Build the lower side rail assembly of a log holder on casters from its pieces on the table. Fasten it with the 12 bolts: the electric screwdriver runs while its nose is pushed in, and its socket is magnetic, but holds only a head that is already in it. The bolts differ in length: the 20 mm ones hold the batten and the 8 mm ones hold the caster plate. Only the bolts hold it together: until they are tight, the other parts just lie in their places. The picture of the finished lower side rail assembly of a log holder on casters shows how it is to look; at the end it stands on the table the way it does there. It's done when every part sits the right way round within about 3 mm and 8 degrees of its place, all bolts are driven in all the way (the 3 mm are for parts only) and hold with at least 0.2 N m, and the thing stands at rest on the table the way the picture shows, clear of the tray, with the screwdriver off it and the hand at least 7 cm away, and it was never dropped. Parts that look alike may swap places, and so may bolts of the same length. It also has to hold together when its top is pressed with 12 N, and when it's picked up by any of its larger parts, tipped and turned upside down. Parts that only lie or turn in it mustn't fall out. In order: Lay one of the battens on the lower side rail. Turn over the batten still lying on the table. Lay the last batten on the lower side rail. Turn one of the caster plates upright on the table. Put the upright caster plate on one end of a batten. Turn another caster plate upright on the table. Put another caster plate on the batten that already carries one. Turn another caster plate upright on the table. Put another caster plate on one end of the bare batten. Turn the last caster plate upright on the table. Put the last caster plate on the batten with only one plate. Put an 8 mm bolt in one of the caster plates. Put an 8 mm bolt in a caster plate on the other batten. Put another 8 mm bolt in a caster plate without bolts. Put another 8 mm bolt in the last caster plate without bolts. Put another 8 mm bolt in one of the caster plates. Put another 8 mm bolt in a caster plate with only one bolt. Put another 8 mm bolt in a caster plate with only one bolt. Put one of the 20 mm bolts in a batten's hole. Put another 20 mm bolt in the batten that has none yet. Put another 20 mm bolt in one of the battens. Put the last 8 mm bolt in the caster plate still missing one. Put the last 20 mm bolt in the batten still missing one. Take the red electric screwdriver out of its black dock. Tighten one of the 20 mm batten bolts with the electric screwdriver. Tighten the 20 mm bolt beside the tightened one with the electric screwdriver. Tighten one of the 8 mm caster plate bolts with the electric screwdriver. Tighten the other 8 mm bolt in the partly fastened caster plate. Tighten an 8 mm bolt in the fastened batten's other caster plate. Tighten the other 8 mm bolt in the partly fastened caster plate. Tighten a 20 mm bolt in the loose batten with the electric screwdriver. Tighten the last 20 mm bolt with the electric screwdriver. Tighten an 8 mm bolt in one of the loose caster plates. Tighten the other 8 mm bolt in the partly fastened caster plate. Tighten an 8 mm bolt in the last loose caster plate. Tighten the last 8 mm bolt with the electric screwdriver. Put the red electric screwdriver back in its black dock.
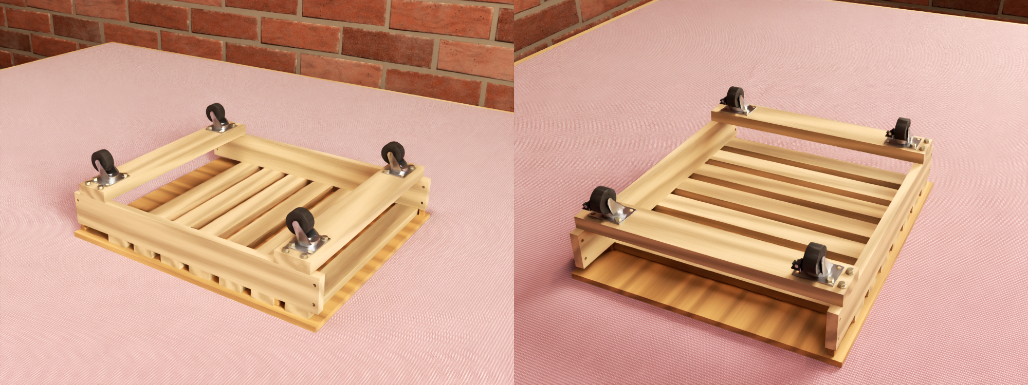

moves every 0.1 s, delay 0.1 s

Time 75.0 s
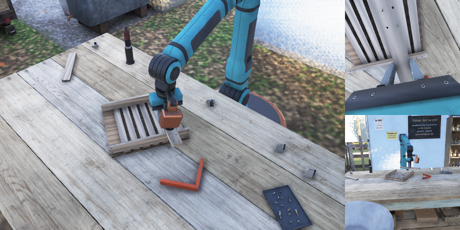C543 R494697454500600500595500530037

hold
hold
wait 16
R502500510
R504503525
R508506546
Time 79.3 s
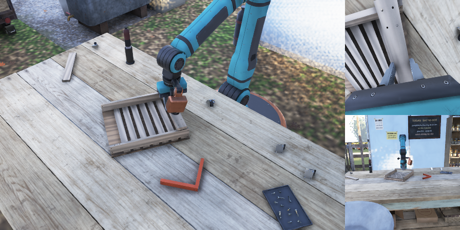C543 R499707484500600500595500530037

R500500501
hold
R500501501
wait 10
R501501501500500500525
hold
hold
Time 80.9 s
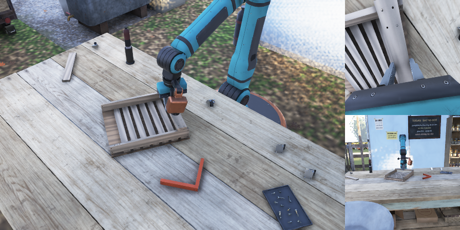C543 R499708484500600500595500531058

R500499501
hold
R500496500
R501493500
R501489501
R501485501
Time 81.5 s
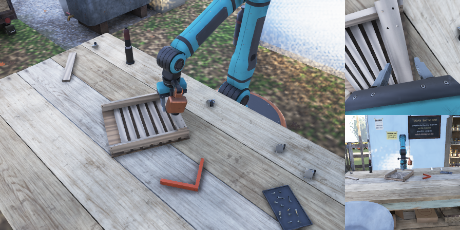C543 R499707484500600500595500531062

R500480501
R500476500
R501477500
R501480500
R501484501
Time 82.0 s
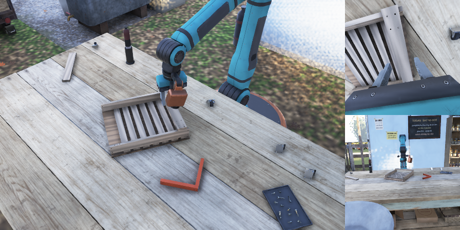C543 R499698484500600500595500531062

R500488501
hold
hold
hold
hold
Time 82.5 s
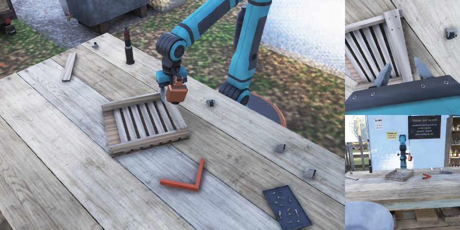C543 R499694484500600500595500531062

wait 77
R500497501
R498495503
R495493506499501500500
R491491510
R483487516498502500500
R475483524
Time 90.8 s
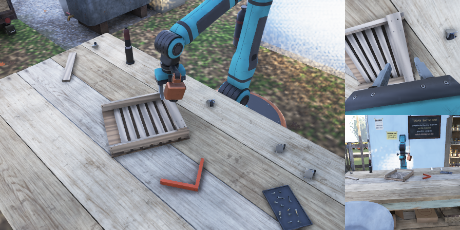C543 R497692487500600499595500530062

R467481532498502500500
R461481537
R457485540499502500500
R456489542499501499500
R455492543499502500500
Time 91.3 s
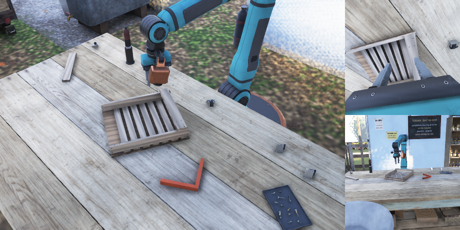C543 R480684502501600495596500527062

R454494543499502500500
R454495542
R454497542499501500500
R454498542499501500500
R453499543499502500500
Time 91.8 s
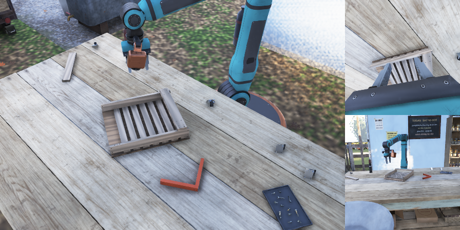C543 R460682521502600492597500525062

R453500543
R453500543499502500500
R454500542
R455499543499502500500
R455499542
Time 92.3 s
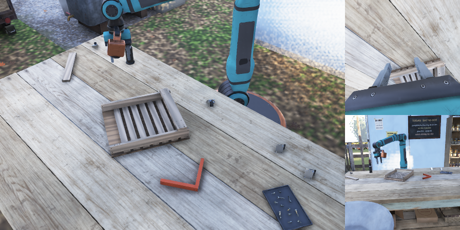C543 R438682541502599490597500522062

R454499542499502500500
R454500542
R454500543499502500500
R455499542499502500500
R455499541
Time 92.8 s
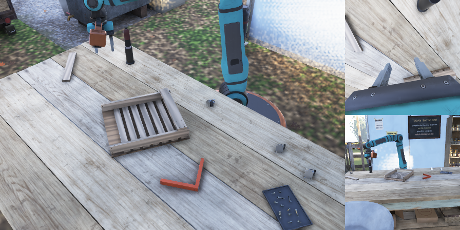C543 R417683560503599487598500519062

R455499541499502501500
R455499541
R456500542499502500500
R456500542499501500500
R455501542498501500500
